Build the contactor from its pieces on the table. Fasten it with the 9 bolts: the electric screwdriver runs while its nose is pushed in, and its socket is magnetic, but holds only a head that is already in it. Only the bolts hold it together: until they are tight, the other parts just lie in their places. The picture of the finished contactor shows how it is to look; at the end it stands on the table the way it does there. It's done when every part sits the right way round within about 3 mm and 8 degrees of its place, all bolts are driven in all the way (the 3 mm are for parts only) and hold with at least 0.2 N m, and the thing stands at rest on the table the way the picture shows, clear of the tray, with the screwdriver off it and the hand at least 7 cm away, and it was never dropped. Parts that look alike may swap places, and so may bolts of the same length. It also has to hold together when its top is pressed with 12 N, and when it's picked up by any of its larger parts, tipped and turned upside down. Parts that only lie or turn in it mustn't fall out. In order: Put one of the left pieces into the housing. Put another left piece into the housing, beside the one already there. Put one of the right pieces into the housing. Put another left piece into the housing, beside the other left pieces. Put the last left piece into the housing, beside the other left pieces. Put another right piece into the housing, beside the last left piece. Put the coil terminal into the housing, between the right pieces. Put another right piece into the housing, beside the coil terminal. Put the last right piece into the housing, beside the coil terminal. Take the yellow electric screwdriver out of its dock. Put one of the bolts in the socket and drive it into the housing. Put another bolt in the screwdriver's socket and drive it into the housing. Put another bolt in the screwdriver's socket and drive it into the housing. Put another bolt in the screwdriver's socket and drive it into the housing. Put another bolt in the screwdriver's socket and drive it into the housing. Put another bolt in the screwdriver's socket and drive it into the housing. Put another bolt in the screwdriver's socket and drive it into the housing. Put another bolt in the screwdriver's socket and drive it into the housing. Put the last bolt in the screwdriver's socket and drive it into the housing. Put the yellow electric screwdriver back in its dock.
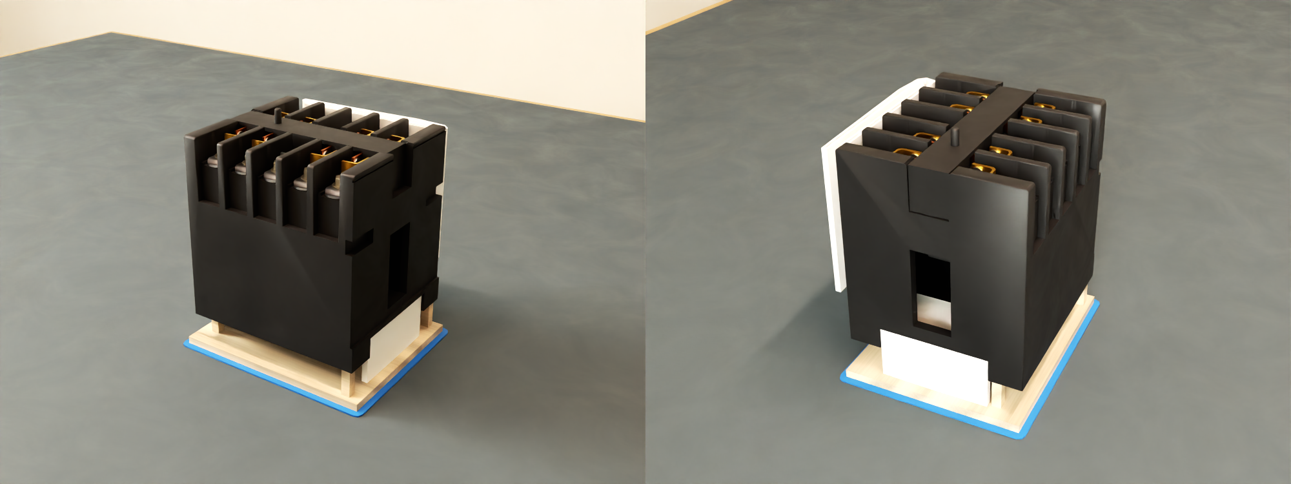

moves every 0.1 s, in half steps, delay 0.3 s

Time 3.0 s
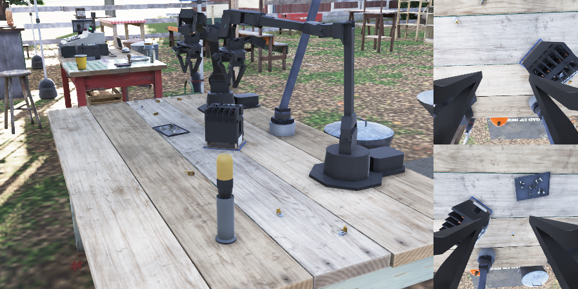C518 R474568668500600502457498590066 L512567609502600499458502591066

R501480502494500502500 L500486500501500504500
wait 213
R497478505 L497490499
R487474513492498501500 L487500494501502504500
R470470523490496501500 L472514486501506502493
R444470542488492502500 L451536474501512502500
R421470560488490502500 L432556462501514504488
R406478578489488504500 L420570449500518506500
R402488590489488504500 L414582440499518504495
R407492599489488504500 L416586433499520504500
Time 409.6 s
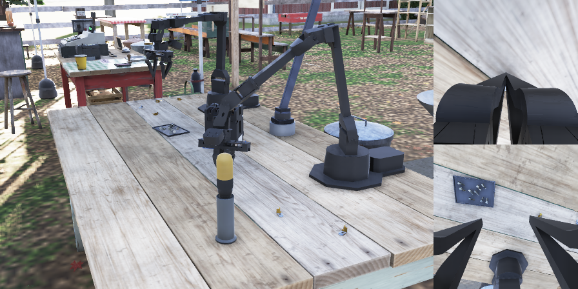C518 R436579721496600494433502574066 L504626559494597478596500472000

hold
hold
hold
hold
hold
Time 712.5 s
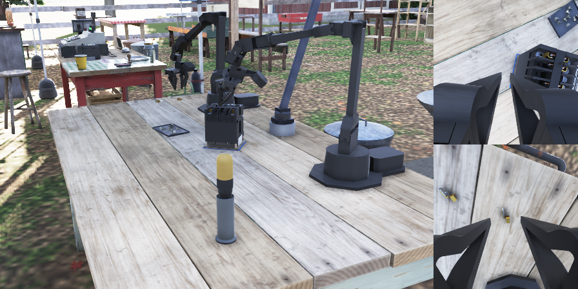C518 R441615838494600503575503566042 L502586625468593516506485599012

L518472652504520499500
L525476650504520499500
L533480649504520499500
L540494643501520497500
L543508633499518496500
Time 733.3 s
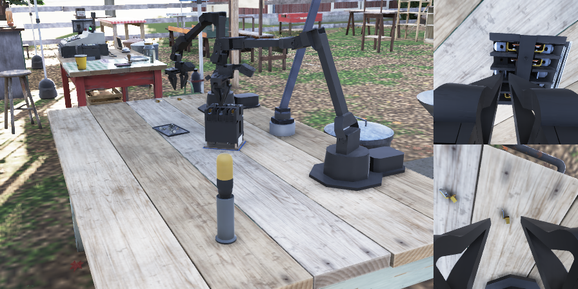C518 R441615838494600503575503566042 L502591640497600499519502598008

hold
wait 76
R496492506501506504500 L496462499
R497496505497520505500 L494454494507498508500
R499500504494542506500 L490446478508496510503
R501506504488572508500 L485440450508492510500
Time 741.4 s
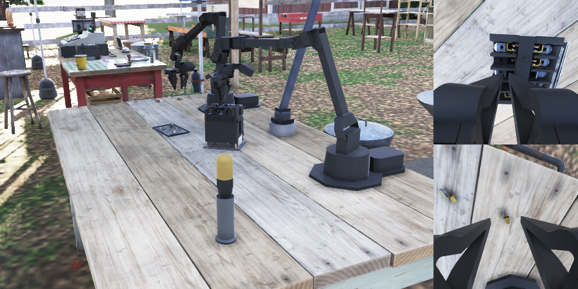C518 R441615838494600503575503566042 L502591640496600499519501598008

R503510503482594508500 L483440417508486512506
R504512501478610510500 L481448386508482512500
R507512502475618508500 L482456367510478516505
R507514502473620507500 L488466358508476516500
R507518502470620506500 L496472356508474518506
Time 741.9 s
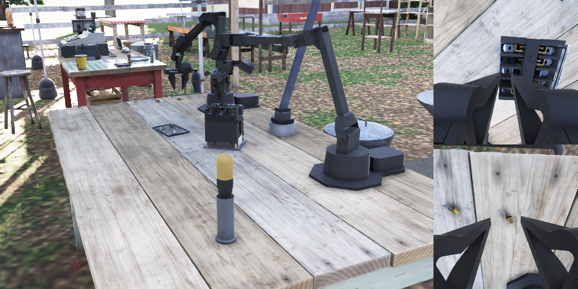C518 R441616838491600499595509531042 L501586633494600501515500599016

R507522502470616504500 L503478358508474518500
R504524501471602501500 L509480358506474519506
R504522501477580499500 L513484356506474519500
R502516499483554499500 L517488357504474520506
R503508501489530499500 L518492359503472520500
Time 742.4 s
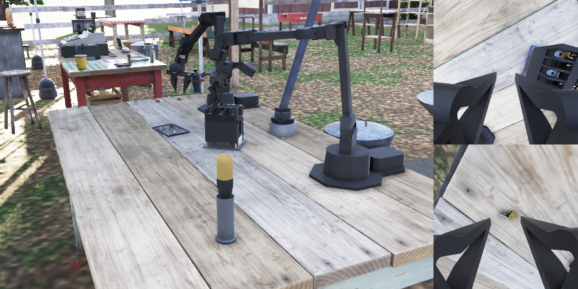C518 R442620838483598490586510450042 L499584606486599503498497600031

R501502502 L520494358501470521506
L522494358499470522500
L523492355499470522507
L523492355497468522500
L521490356495468523506
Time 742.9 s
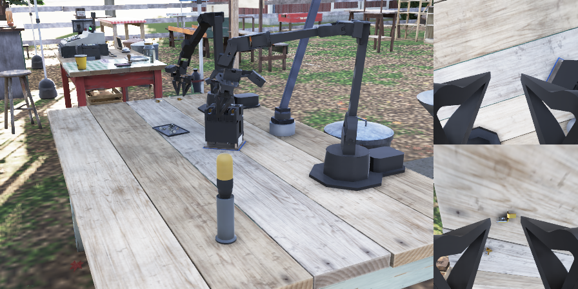C518 R443623838481597486567502426042 L502585579476597500480495598044

L518488359493468523500
L515488362492468522504
L513490363492468520500
L510488361491468518500
L510480360489470518500
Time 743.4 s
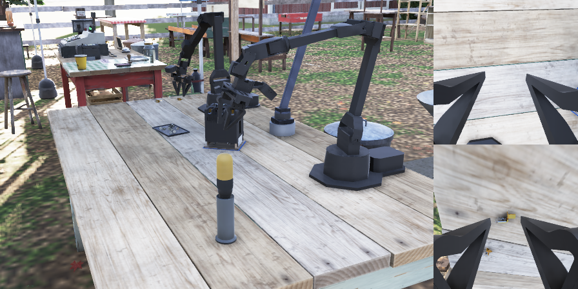C518 R443623837481597486567502426042 L507586551466594491460494592061

L511476357487470517500
L513472358487470517500
L515468358485472518500
L519468356484472516500
L522476360485474513500
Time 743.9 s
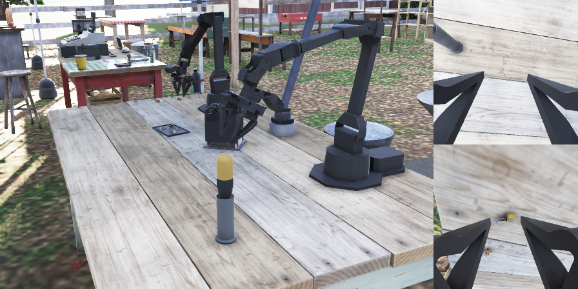C518 R443623837481597486567502426042 L510586524461589478442494581061

L525486369488476508500
L523496387491480505500
L516502415494484502500
L507502441
L499494465
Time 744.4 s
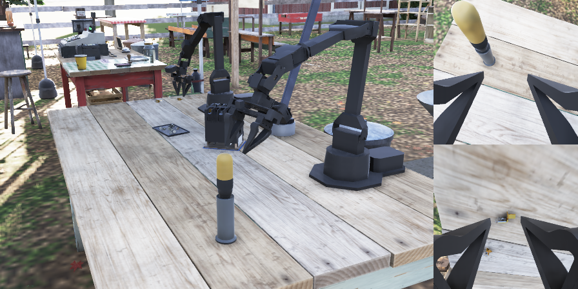C518 R443623837481597486567502426042 L516586499461585465429496570061

hold
L493480485
hold
hold
hold
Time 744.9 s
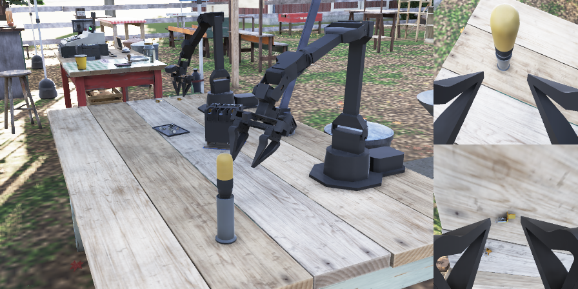C518 R443623837481597486567502426042 L518589490464586463425497566061

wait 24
R497496503
R496500501501500502500
R496504499
R496510499
R496514499499498504500
R493516498
R493516498
R496512499
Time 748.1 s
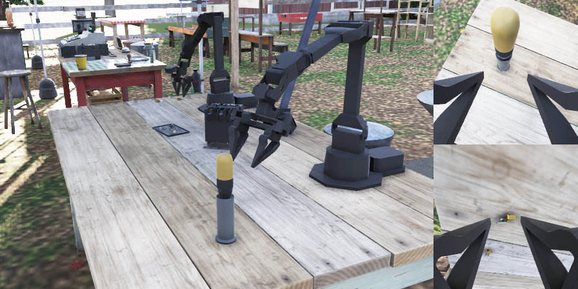C518 R443625837481597485567502426042 L518589490464586463425497566061

hold
hold
R497500499501500502500
hold
hold
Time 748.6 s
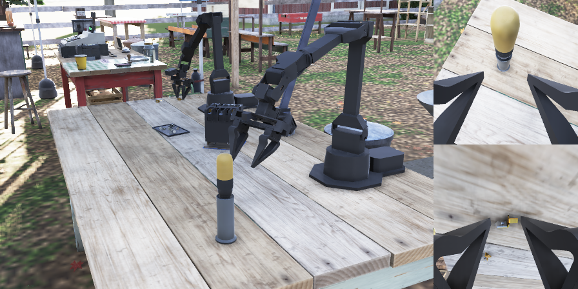C518 R442627837480597485567503426042 L518589490464586463425497566061

R498498501
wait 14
R499496503501500502486
hold
hold
R499494504501500502493
hold
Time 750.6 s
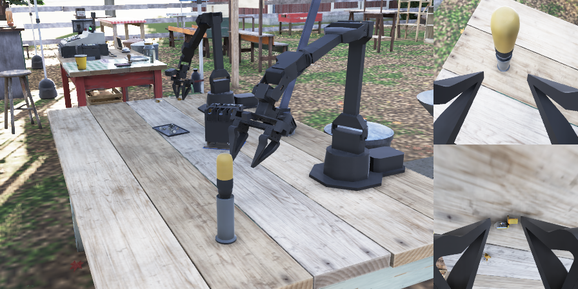C518 R442628837479597485567503426034 L518589490464586463425497566061

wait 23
R497492505
R496482508503500503500
R492468509506498504500
R484448501509486508500
R473432490513470513500
R460432463515444518500
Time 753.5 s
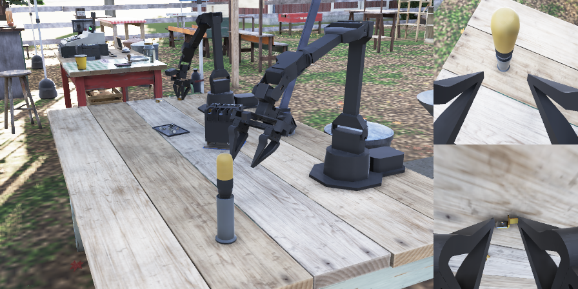C518 R442628836479596483568502426032 L518589490464586463425497566061

R453442436516418522500
R450456414515400525500
R453470400513390525500
R459480391510386528500
R463484390508386529500
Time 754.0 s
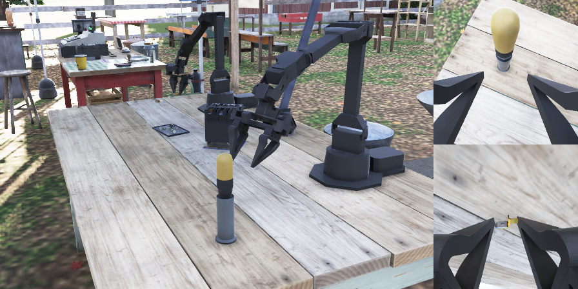C518 R437619828477596481590514458032 L518589490464586463425497566061

R467484389506386532500
R471482389506386532500
R475486388505386532500
R477490389501386534500
R479490393499386536500
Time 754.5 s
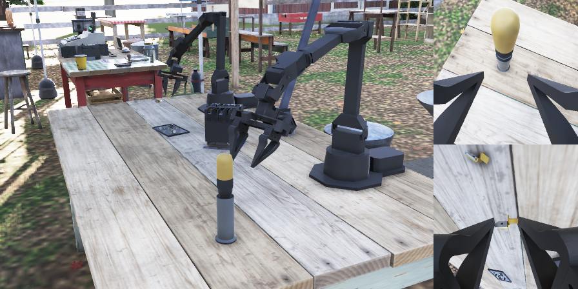C518 R430617807480593468588531535032 L518589490464586463425497566061

R479492395498386539500
R482492396496388539500
R482492396493388541500
R482490396491390543500
R482488396488390544500
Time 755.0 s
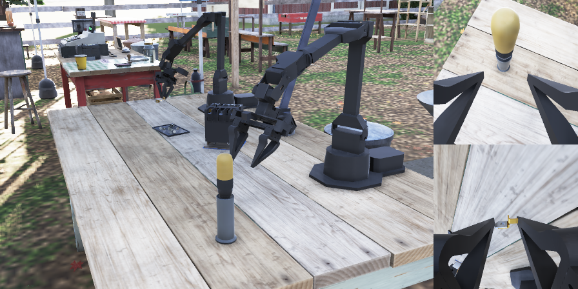C518 R428617786489589456527546585032 L518589490464586463425497566061

R484488396486390547500
R488488394482390546500
R490488396480392547500
R493490397476394548500
R494492394472394549500
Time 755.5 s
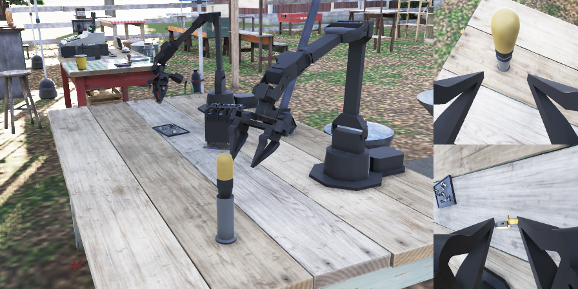C518 R427617766504584445448548570032 L518589490464586463425497566061

R494494394470394548500
R497496391465396548500
R503502389463398546500
R512514392461402541500
R519526401461410534500
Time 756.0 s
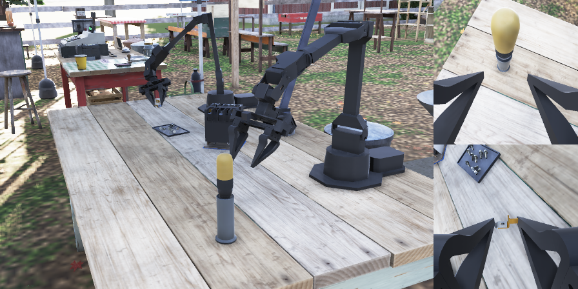C518 R427617747522577440405530504032 L518589490464586463425497566061

R519528420466428524500
R516526440473450515500
R506514462484472508500
R497504480491486505500
hold
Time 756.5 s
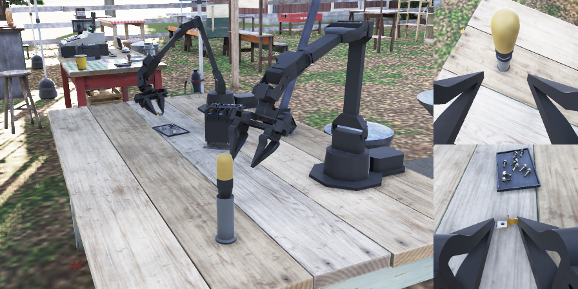C518 R432623730542569441416504446032 L518589490464586463425497566061

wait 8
R494490494
hold
hold
hold
hold
hold
hold
hold
R494494494
R494500496
R494508496
R494514494499500503508
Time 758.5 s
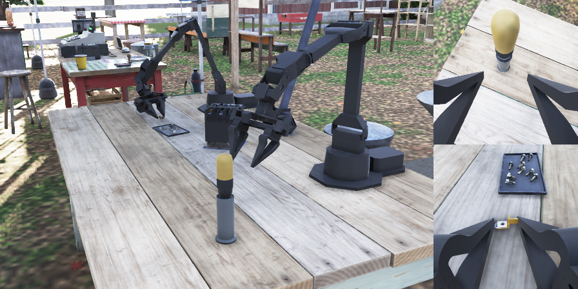C518 R433625728545568441419502441032 L518588490464586463425497566061

R496512493
R496506493499500503514
R497500492499500503510
R498498494499500503503
R498496494
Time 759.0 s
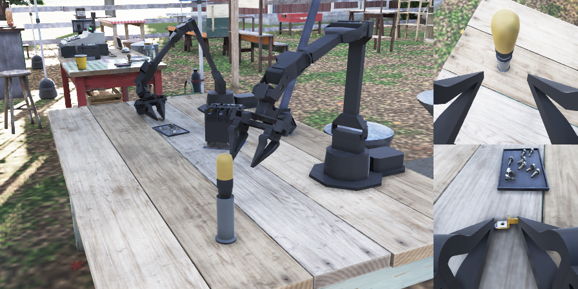C518 R433628728545568441419502441041 L518588490464586463425497566061

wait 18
R493484498497500503500
R486470503497500505497
R483452506503504503507
R480434504513506500490
R478424499529516492494
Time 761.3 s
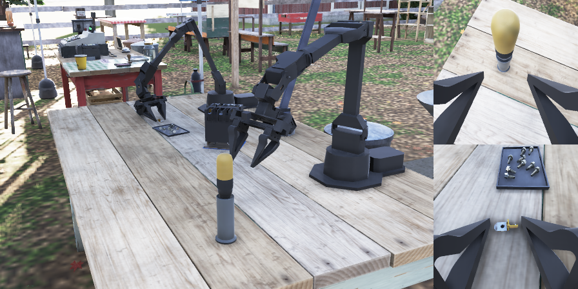C518 R433628728544568441419502441044 L518588490464585463425497566061

R482424491546524487490
R489434485561532481500
R494444481571538480485
R492460484578546482500
R491476486583552485494
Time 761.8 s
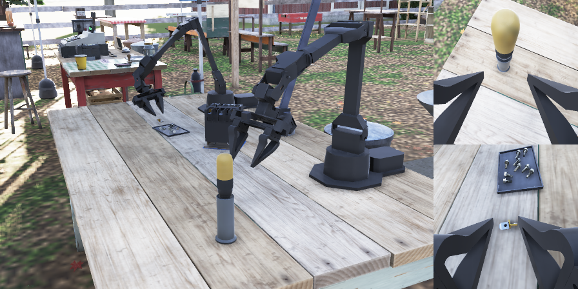C518 R431620729546574450414521453031 L518588490464585463425497566061

R487484487584558493500
R485492486586562498497
R482500485586564505500
R480504484586566511500
R480512484582566519500
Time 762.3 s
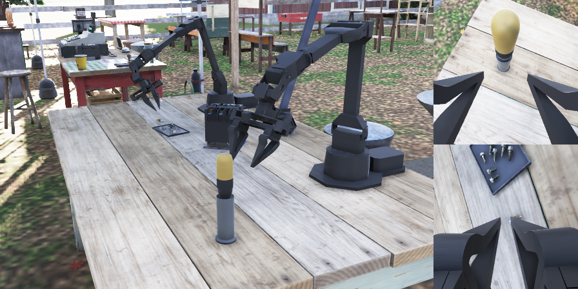C518 R431616727545587480412548507011 L518588490464585463425497566061

R480520486579566522500
R483524487565554523500
R485522488549540519500
R487512492530522515500
hold
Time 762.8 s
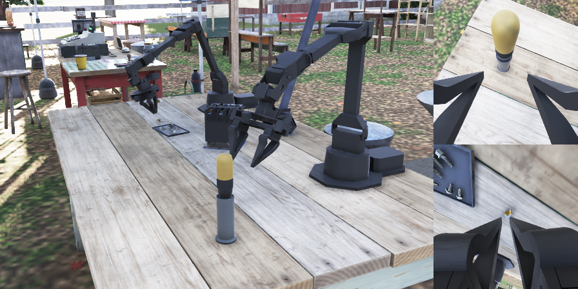C518 R429620725538591514430518569011 L518588490464585463425497566061

hold
R491490492
hold
hold
hold
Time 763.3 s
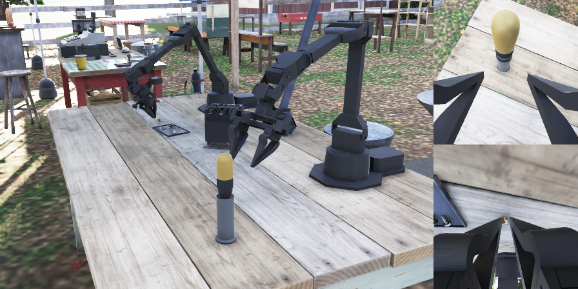C518 R428624725535590526439500580011 L518588490464585463425497566061

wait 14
R496494495499502503500
R501500497
R504506501498504501500
R509512501
R509514503
R508514504
R508510504
R505506503
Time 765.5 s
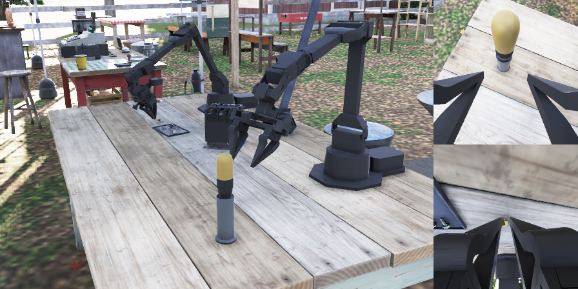C518 R429625725535590526440501580011 L518588490464585463425497566061

hold
hold
hold
R499496498
hold
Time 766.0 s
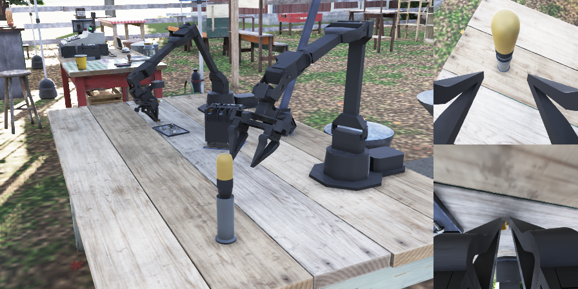C518 R430628726536590526440501580011 L518588490464585463425497566061

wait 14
R499494498499502503489
hold
hold
R497492499
hold
hold
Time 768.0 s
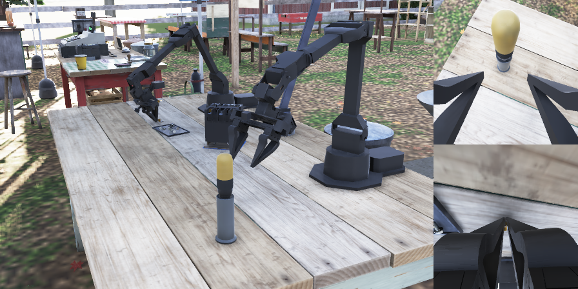C518 R430628726536590526441500581002 L518588490464585463425497566061

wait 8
R497490497
R496478493497500503500
R493462485494496506500
R491442473487484506500
R487422454480468509500
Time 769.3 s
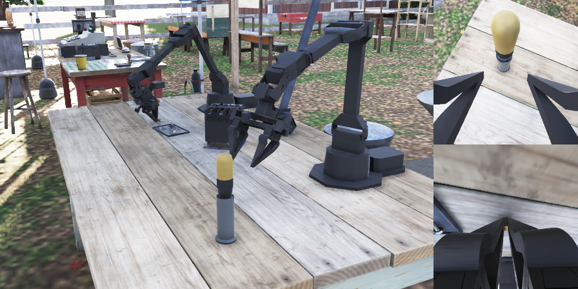C518 R430628726536590526441500581002 L518588490464585463425497566061

R490410425469442508500
R494410401463420508500
R505424382460400505500
R514438373460390501500
R525444369464384499500
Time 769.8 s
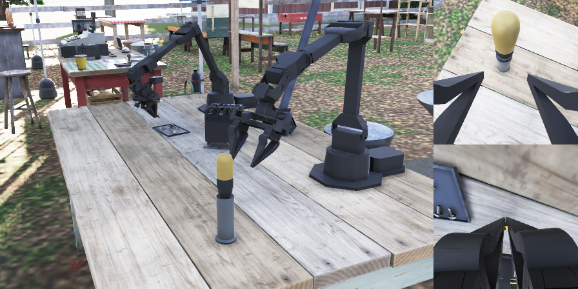C518 R430620719530592524423509563002 L518588490464585463425497566061

R536448370466384499500
R546448373468382498500
R553442376468382498500
R559438381470382499500
R565436385471382501500
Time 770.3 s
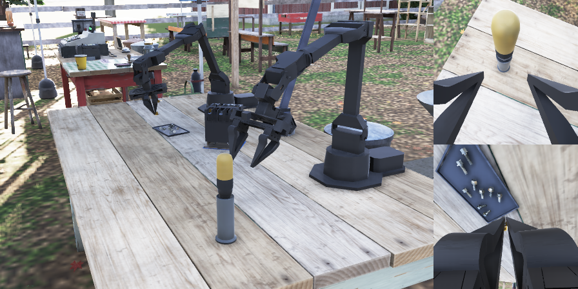C518 R436612695516597519403518486002 L518588490464585463425497566061

R574436387472382503500
R581434390472380503500
R589434394474382505500
R595432400475382506500
R602432407475384508500
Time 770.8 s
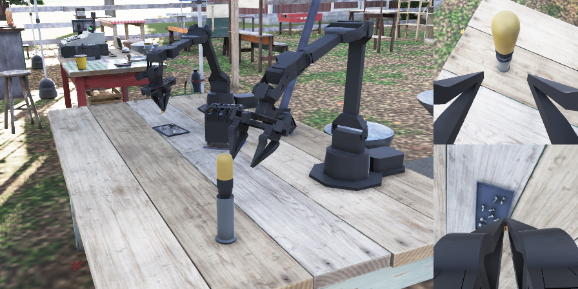C518 R449603674506599510446511416002 L518588490464585463425497566061

R607432411475384508500
R612430420478386510500
R617428427478386510500
R619428434479388511500
R622430442479390511500
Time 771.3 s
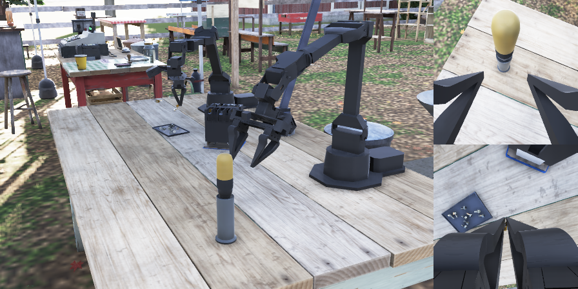C518 R468593657500600498525498403002 L518588490464585463425497566061

R620442449481396513500
R614456455483404512500
R595472464489424510500
R571486472492444507500
R540490482495468504500
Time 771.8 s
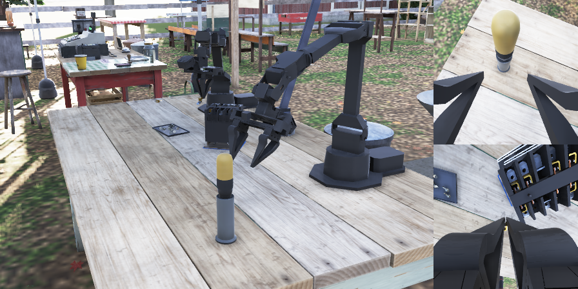C518 R491585647499599487585494447002 L518588490464585463425497566061

R518486490494484502500
hold
hold
hold
hold
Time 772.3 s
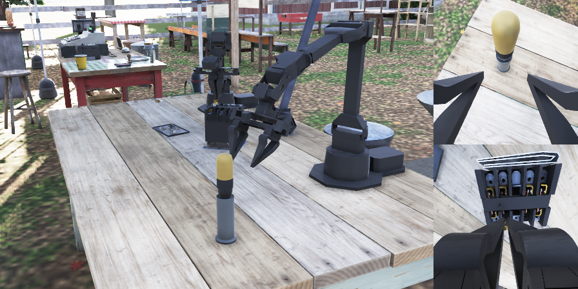C518 R500586644500599486595496470002 L518588490464585463425497566061

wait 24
R501480496496498499500
R500484494
R502492493497496499500
R502494493
R501492496495498497500
R501488497493500498500
R502494499
R501490502
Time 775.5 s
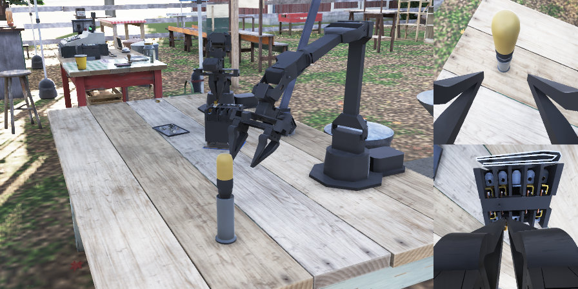C518 R501588643500599487596496471002 L518588490464585463425497566061

R501480502
R501470502
R501462502489502499500
hold
hold
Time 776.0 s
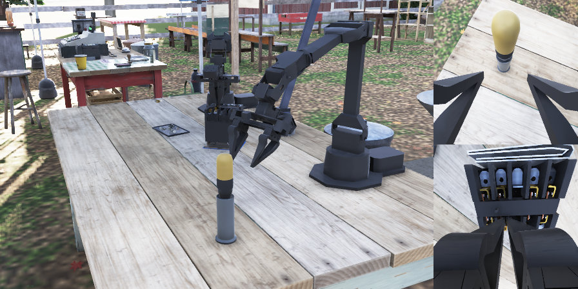C518 R501593643501599488596496471002 L518588490464585463425497566061

hold
hold
hold
hold
hold
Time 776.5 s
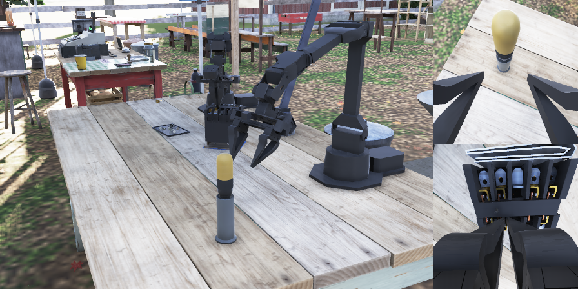C518 R501593643501599487595496471002 L518588490464585463425497566061

hold
hold
hold
hold
hold
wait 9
